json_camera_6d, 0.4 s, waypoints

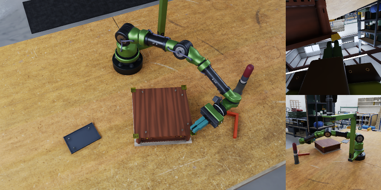R 220 144 1110, -81 57 -15, 57 68 -47, 6. Camera 1097, 1 -58 -81
{"arm": {"position": [0.220, 0.144, 1.110], "rotation": [0.161, 0.466, 0.870, 0.566, 0.679, -0.468], "gripper": 0.006}}

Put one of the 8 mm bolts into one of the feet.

{"arm": {"position": [0.221, 0.145, 1.113], "rotation": [0.163, 0.468, 0.868, 0.555, 0.684, -0.473], "gripper": 0.000}}
